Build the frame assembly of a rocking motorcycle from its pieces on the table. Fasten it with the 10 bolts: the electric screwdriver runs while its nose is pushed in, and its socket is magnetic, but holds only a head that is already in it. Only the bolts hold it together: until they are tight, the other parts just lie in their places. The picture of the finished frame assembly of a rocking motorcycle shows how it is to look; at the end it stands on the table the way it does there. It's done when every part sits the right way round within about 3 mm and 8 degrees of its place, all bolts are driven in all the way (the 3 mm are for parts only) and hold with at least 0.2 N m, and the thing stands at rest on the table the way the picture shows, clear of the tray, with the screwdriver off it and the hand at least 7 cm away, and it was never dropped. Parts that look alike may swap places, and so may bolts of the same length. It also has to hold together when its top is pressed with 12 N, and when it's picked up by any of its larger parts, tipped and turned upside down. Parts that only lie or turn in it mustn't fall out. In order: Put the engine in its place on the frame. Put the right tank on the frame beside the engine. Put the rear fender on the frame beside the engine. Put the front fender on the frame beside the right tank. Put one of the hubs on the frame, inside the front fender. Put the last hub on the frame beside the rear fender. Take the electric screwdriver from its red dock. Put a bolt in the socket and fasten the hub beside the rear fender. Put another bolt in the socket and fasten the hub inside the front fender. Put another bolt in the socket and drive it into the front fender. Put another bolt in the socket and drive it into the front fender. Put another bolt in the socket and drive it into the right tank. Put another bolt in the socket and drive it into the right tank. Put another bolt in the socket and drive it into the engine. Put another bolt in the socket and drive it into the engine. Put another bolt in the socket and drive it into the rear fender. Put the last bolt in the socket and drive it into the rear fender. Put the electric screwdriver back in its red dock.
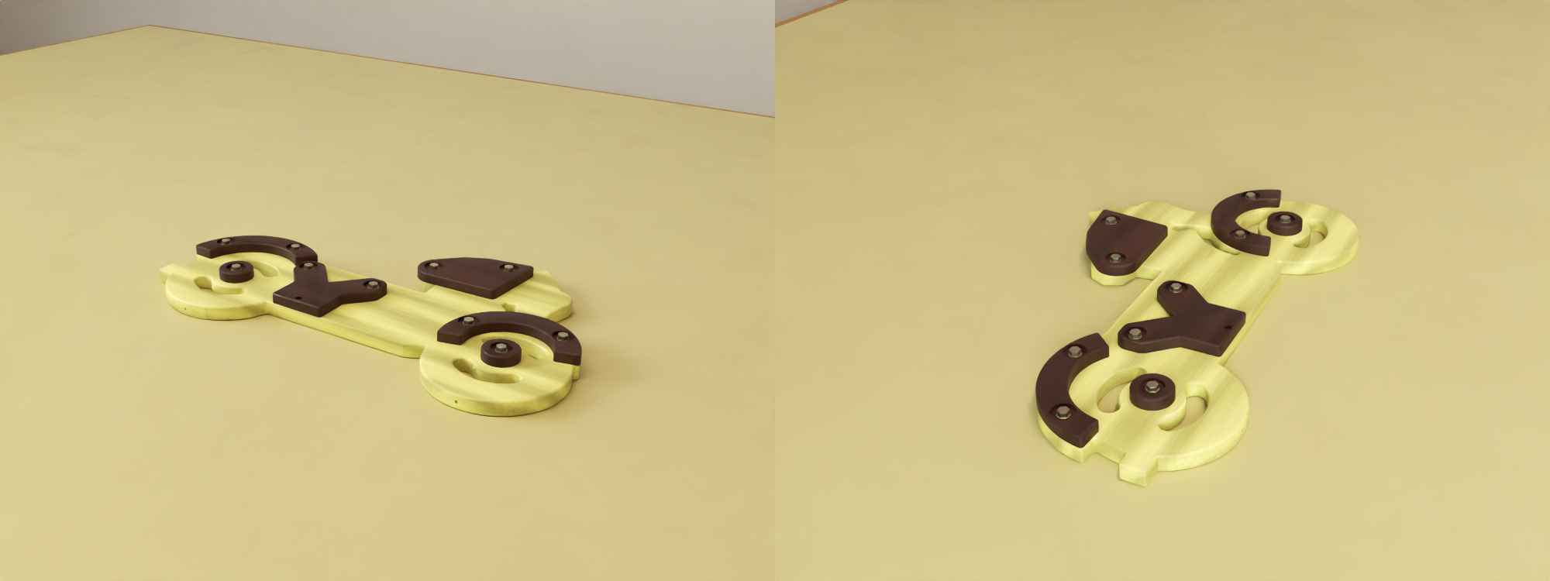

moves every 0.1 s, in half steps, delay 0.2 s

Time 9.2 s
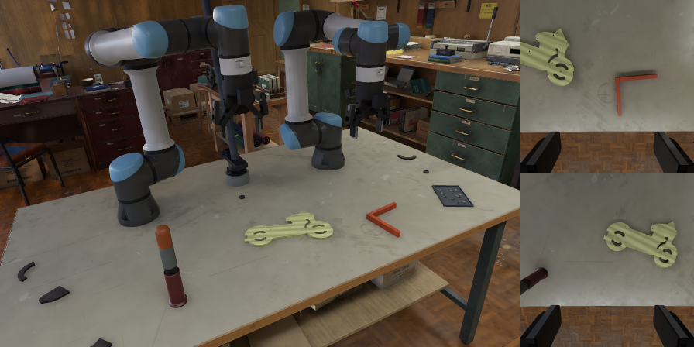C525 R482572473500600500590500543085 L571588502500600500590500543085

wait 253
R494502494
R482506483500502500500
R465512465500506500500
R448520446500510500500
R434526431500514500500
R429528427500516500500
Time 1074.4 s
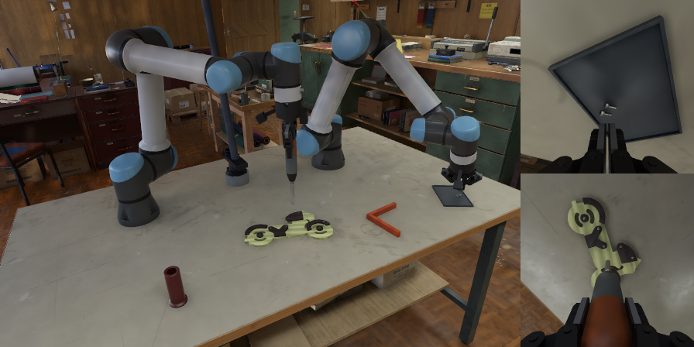C525 R515597497501600499520500598035 L667655533530589535420504560002

L500516500
L497512497
L494504496
L492500494
L489500493
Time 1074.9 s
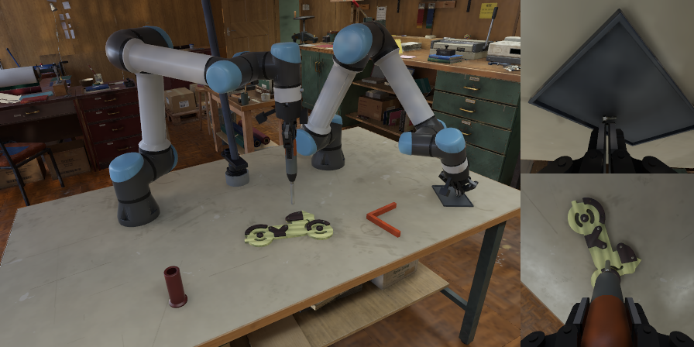C525 R515597497501600499520500598035 L667659532542584534437500578002

L489500493
L491498492
L491500492
L491500492
L491500492
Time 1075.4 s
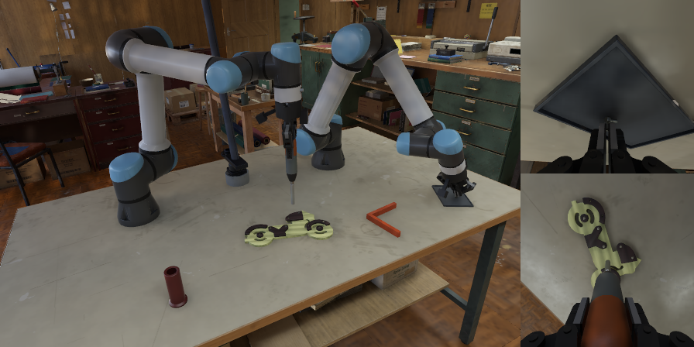C525 R515597497501600499520500598035 L664659530542584534437500578002

L491500492498500501508
L492494494497498503500
L497486499494496506500
L501482504484490516500
L501486508474482528500
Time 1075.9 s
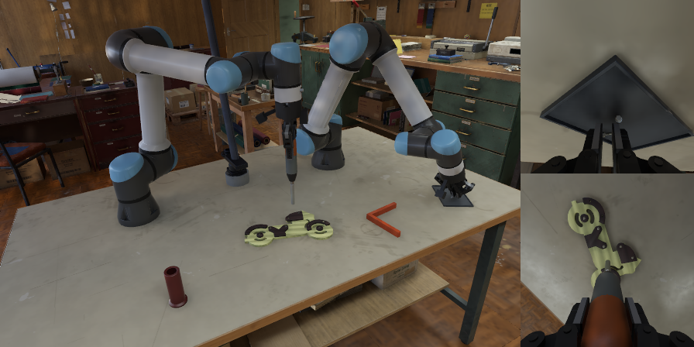C525 R515597497501600499520500598035 L662658529541585534436500577010

L499488511469478532500
L499490511470478529500
L501490508476484523500
L502494506484490516500
L502496506491494510500
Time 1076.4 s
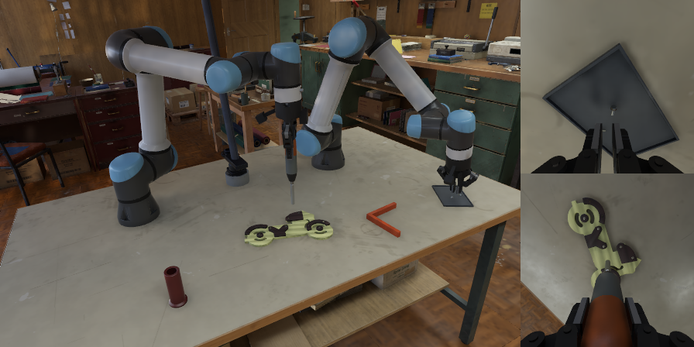C525 R514597497501600500520500598035 L662655531516597517424501565010

hold
hold
hold
hold
hold
hold
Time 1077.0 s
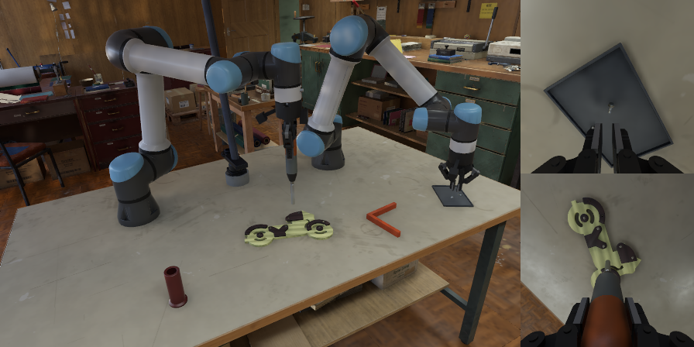C525 R515597497501600499520500598035 L662654532510599512422500562010

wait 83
L500504500500506500500
L498508501500514500500
L498510501500516500500
L497512499500516500500
L497512499499518498500
L496510501499516498500
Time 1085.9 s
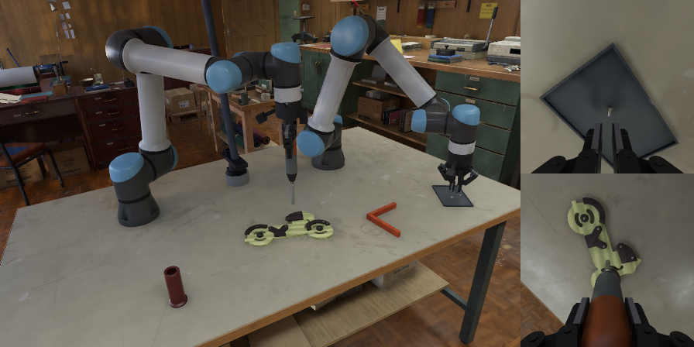C525 R515597497501600499520500598035 L662656532511599511429500571010

L498510501500508500500
L500512500
L500512500
L500510500
L500508500
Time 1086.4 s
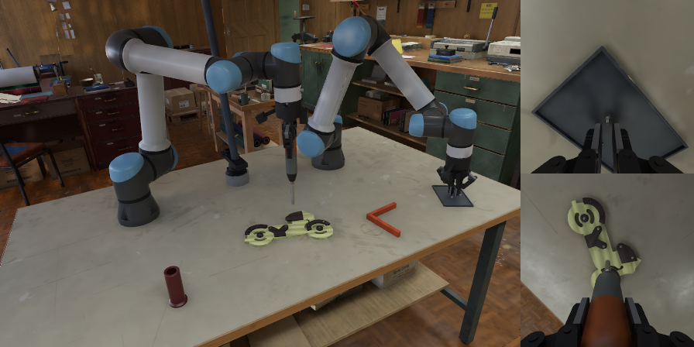C525 R515597497501600499520500598035 L662659532512599510435500576010

L500506500
L500504500
L500504500
L500506500
L500500500
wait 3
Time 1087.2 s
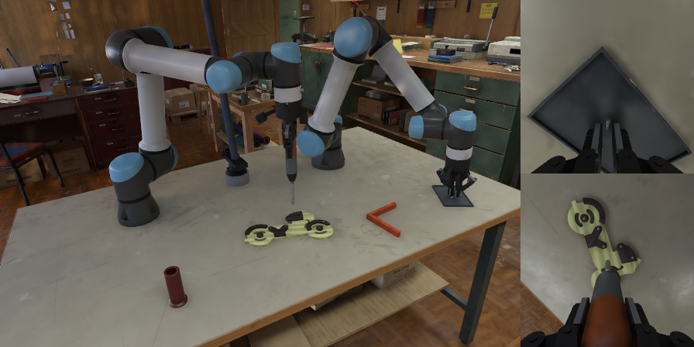C525 R515597497501600499520500598035 L662660532512599510434500576010

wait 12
L500500500500500500495
L500500500500500500495
L500500500500500500494
hold
hold
hold
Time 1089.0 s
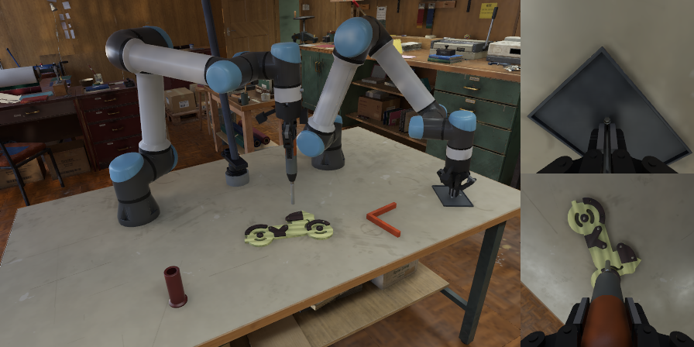C525 R515597497501600499520500598035 L662660532512599510434500576002

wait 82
L500490500500502500500
L500472500
L486452496500504506500
L462438488499508515500
L438440479496512520500
L417454473495516523500
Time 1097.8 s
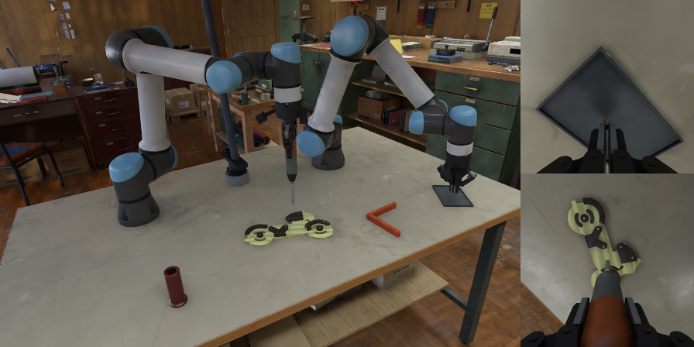C525 R515597497501600499520500598035 L659653531509599510437498577002

L406476471496516527500
L401488468497518528500
L400498466498518530500
L398500467496518531500
L399502469494520534500
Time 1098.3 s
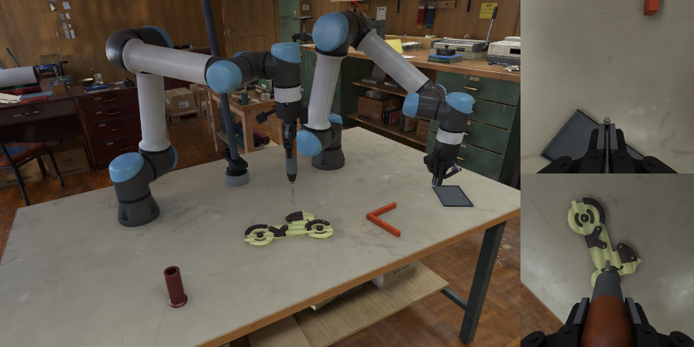C525 R515597497501600499520500598035 L636644524489599507450489586002

L401502468494520534500
L402504468494520534500
L401504470494522534500
L399506471495522535500
L401506470495522535500
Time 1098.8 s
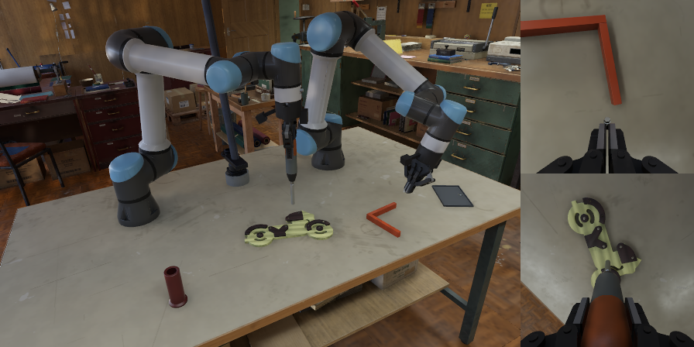C525 R515597497501600499520500598035 L612645516465594507469482593002

L401506468495522535500
L401504468495520535500
L402504468495520535500
L403504470495522535500
L402504468494522534500
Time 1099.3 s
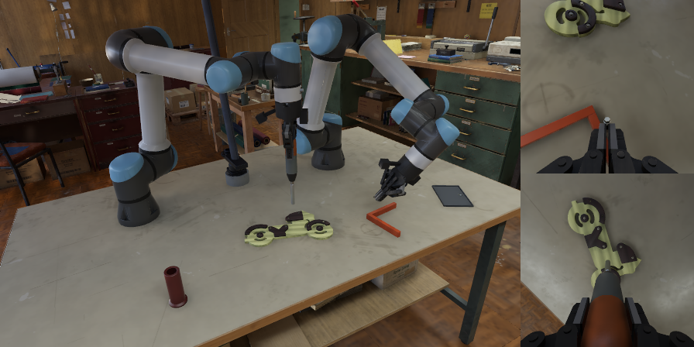C525 R515597497501600499520500598035 L582646508438578514498480598002

L402506468494520534500
L402504468494518534500
L399504469494518532500
L399504471495518529500
L399504475497516528500
